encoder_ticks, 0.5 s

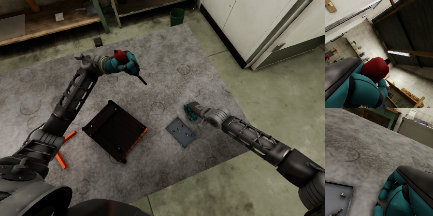R joints 65 33 -103 88 70 -23 18, 493 -12 -4, -15 18 -97, 67 74 3, 5, tips 18 32 106, 18 62 108, 6 43 74, -10 41 66. L joints 4 37 1 105 144 -73 3, 415 209 371, -52 -83 18, -83 46 -31, 0, tips 35 -62 103, 20 -36 70, 6 -35 69, -9 -31 64. Torso joints 358. Base. Camera 211 22 736, 33 14 -93, 40 -92 0
2790,2421,872,3053,2843,1790,2257,5,18,32,106,18,62,108,6,43,74,-10,41,66,2094,2469,2062,3238,3685,1223,2086,0,35,-62,103,20,-36,70,6,-35,69,-9,-31,64,358,0,0,2048

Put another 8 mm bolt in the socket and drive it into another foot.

2787,2417,870,3047,2847,1794,2251,1,18,35,105,19,59,106,6,43,69,-10,41,60,2096,2471,2063,3238,3684,1222,2086,0,35,-64,103,22,-46,56,6,-43,58,-9,-42,55,358,0,0,2048
